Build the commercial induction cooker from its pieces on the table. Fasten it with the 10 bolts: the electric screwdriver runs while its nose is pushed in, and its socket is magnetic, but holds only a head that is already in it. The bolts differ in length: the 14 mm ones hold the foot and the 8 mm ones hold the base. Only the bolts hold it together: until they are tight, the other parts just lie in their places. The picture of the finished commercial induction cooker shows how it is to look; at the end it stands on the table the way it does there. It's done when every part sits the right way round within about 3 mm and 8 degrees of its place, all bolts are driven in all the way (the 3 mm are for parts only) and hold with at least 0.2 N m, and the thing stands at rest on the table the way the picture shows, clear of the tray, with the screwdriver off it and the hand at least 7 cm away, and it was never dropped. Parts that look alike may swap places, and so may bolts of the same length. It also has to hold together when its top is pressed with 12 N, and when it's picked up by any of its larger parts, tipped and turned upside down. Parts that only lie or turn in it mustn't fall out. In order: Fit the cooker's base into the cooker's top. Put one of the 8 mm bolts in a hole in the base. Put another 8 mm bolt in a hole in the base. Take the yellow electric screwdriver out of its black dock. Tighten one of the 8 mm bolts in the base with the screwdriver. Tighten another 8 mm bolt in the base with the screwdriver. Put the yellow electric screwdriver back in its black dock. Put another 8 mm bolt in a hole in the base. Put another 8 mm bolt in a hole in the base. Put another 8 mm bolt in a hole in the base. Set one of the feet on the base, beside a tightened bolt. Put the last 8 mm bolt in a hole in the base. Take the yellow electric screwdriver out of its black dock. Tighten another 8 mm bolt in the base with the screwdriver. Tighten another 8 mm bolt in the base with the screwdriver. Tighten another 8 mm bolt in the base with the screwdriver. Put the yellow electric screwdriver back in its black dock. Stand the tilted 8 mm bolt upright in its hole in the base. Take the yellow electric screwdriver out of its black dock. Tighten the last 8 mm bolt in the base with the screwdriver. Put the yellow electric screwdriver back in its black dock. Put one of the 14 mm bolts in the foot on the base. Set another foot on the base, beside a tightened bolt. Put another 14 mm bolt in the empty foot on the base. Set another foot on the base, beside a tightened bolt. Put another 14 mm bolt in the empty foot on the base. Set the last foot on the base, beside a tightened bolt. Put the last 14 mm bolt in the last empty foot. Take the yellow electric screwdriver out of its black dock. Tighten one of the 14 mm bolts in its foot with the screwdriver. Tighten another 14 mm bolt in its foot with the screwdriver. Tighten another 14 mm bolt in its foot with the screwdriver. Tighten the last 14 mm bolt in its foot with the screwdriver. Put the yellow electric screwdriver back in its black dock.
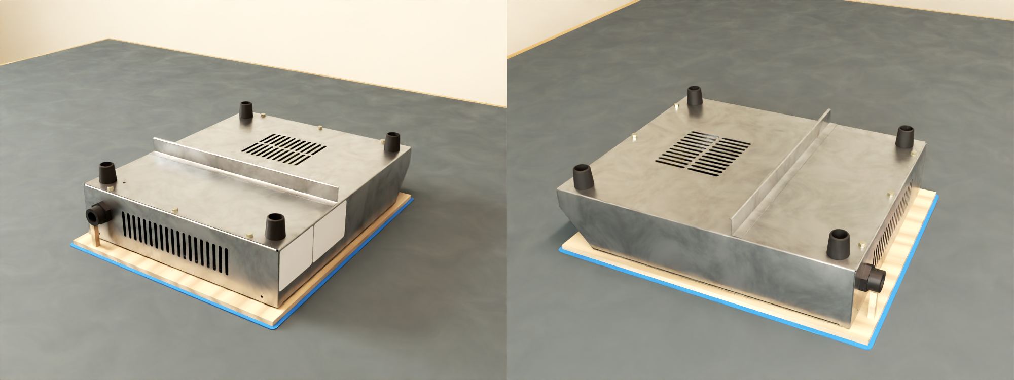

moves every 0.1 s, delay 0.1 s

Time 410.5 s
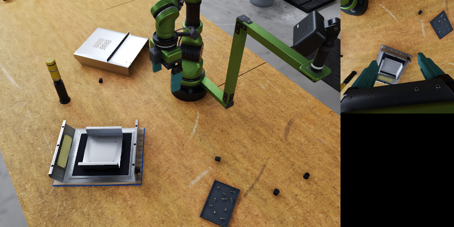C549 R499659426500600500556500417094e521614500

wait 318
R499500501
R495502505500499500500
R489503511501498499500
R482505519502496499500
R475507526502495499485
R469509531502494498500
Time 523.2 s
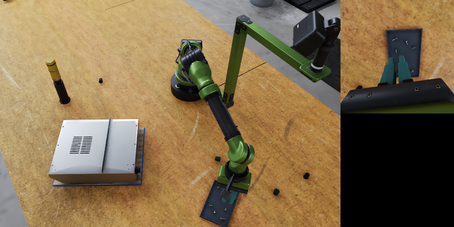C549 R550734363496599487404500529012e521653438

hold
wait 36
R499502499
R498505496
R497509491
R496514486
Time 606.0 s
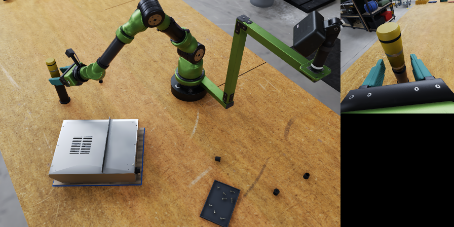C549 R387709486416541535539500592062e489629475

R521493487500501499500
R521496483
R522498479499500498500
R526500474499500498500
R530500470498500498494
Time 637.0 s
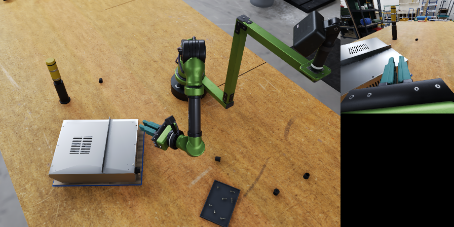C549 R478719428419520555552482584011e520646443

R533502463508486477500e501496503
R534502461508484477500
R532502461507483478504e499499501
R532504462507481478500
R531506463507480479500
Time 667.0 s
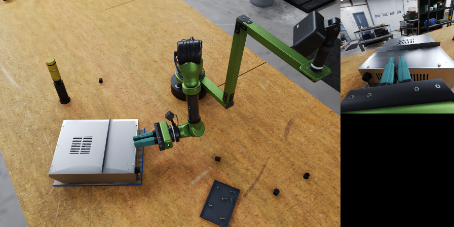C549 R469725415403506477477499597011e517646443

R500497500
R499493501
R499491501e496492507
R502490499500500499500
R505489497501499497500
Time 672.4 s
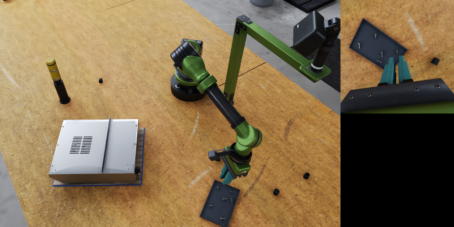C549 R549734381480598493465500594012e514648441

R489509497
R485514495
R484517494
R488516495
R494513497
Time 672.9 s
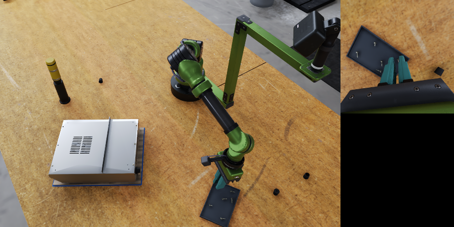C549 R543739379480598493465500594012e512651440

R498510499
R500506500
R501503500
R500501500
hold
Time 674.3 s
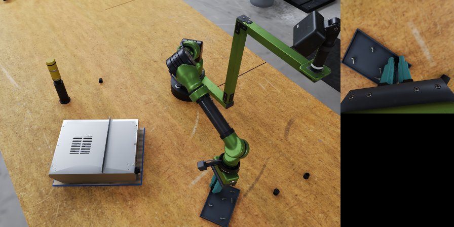C549 R541744378480598493465500594012e511653439

hold
hold
R500501501
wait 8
R500502501
hold
hold
R500502501
hold
hold
hold
hold
hold
hold
hold
R501502501
hold
hold
hold
hold
hold
hold
hold
R501502502500500499488
hold
hold
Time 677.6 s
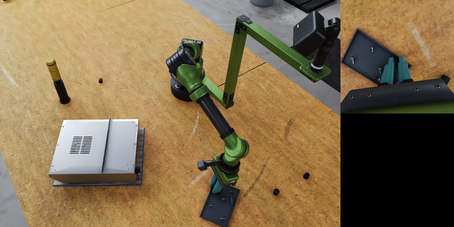C549 R541744378480598492465500594012e511653439

R501502501501501500500
hold
hold
hold
hold
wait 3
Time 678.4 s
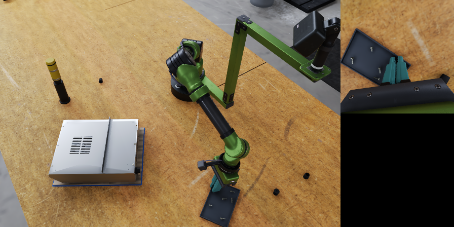C549 R541744379480598493466500594006e511653439

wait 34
Re504497501
Re509494502
R500501500
R500500500
R500496500
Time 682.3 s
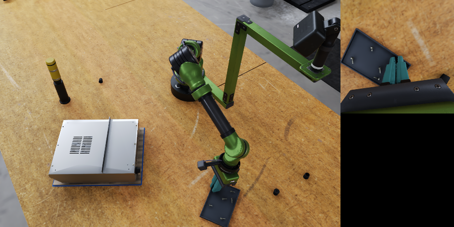C549 R541744379481598493466500594006e513652439

R500492500
R498489501500499500500
R495487502499499500500
R491487504498498501500
R485488506498496501500
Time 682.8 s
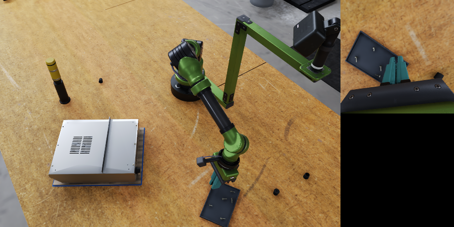C549 R539738380480598491464501593006e512647443

R476486508497495501500
R468484511496493502500
R462482515495492503500
R457482517494492503500
R455482518494492503500
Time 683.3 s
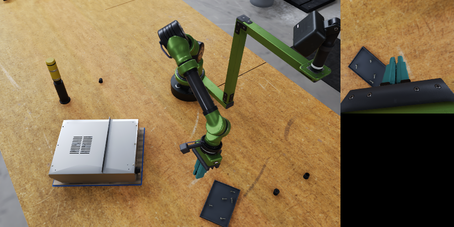C549 R524730385478596482453506588006e504638453

R455483518493491503500
R454484517492491503500
R453486516492492504500
R452488517492492504500
R451489518491492504500
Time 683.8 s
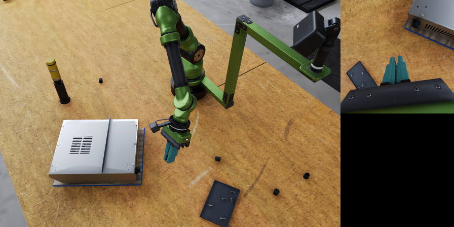C549 R496721396477590463438516577006e497623479

R452490518491492504500
R452490517490492504500
R451491516490492505500
R452491516490493506500
R452492517489493506500
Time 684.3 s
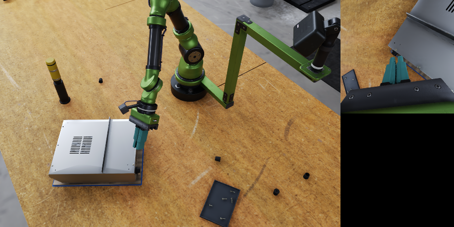C549 R472717404478581445426523564006e497620492

R451494519488493506500
R450496520488492506500
R451496520488492507500
R451497520488493508500
R452497520487493509500
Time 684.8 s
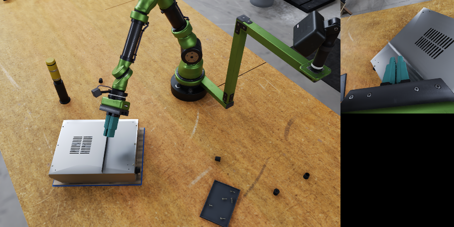C549 R445714414478564426416526547006e490621500

R452498521486493509500
R453499520486493510500
R453501520485494512500
R453504520485494513500
R454506521485495514500e463543527
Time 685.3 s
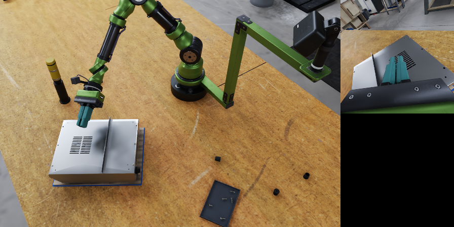C549 R419714425479538410406519529006e472633510

R457507521485495514500
R464508519486496513500
R473509515489498511500
R482510510492499508500
R491511505496500505500
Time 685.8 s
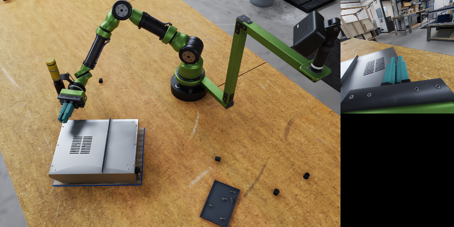C549 R399719435481508402402501519006e455659522

R497511503498500502500
R499509501
R500505499
R500502499
hold
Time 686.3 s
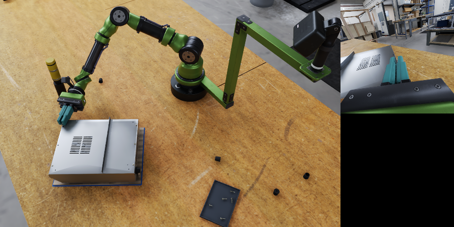C549 R399723435481506402402500519006e453663523

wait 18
R500500499
hold
R500501499
R500501499
R500502499
R500503499
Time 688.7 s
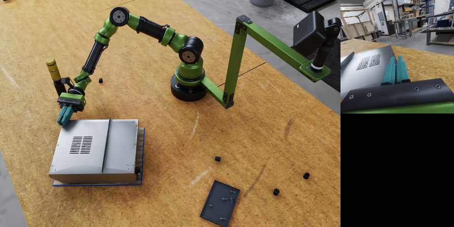C549 R398723435481506402402500519006e453664522

R500503500
hold
R500501500
hold
hold
hold
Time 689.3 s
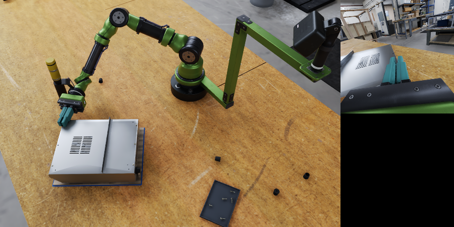C549 R399725435481506402402500519006e452664522

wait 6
R500501500
R500503499
R500503499
hold
hold
R500503500
hold
hold
hold
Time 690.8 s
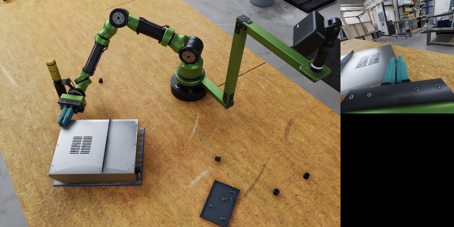C549 R399725435481506402402500519006e452665522

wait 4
R500502499
R500501499
hold
R499500499
R499499499
R499500499
R499501499
R499502499
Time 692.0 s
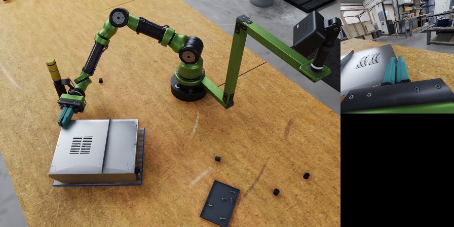C549 R399725435482506402402500518006e452665522

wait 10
R499501499
hold
R499500499
hold
hold
R499501498
hold
R499502498
hold
hold
hold
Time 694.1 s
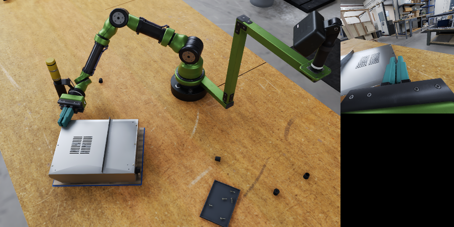C549 R399725435482506402402500518006e452665522

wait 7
R499501499
hold
R499500499
R499499498
hold
R499500498
R499501498
R499502498
hold
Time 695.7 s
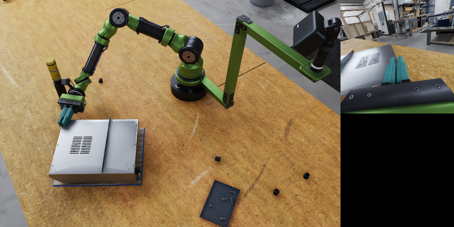C549 R399725435482506402402500518006e452665522

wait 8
R499501498
hold
R499500499
hold
R499499498
R499500498
R499501498
hold
R499502498
hold
hold
hold
hold
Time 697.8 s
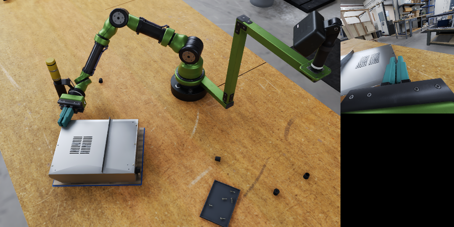C549 R399725435482506402402500518006e452665522

hold
hold
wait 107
R500502499
R500502500500500500514
R500502500500500500505
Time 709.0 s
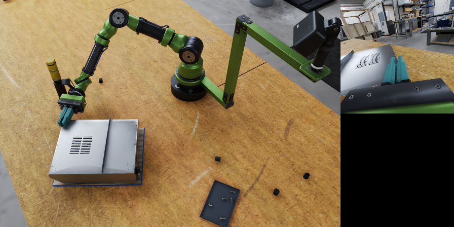C549 R399725435481506402402500519006e452665522

hold
hold
hold
hold
hold
hold
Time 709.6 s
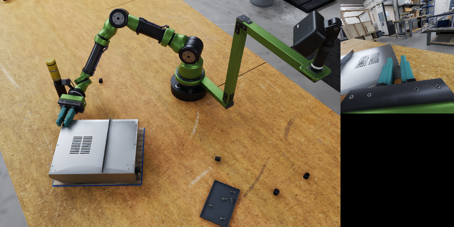C549 R399725435482506402402500518012e452665522

hold
R500499500
R500497500
R500493500
R500489501
R501488502500501499500
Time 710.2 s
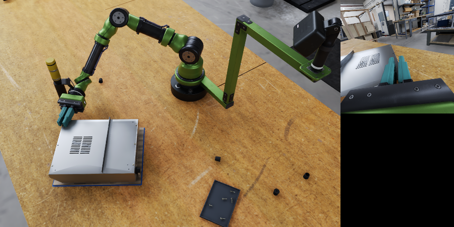C549 R399724435482506402402500518011e452664522

R503489504500501497500
R507488509500502493500
R511487514500503488504
R514488520501504483500e518469501
R516489525502505478508e522463494
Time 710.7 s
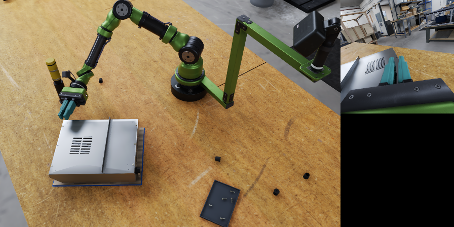C549 R402717440479509403404513523011e459652525

R517489528503506475500e525461489
R515491531504506473512
R513493531505507472500e526469489
R512495531505508471503
R511496529506508472500
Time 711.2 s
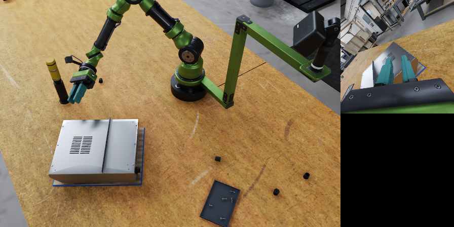C549 R409712455475526407421550535023e471637521

R509499529507509472503
R507500527507510473500
R506501527507512473500
R506503527507513473500
R506505526508513474500
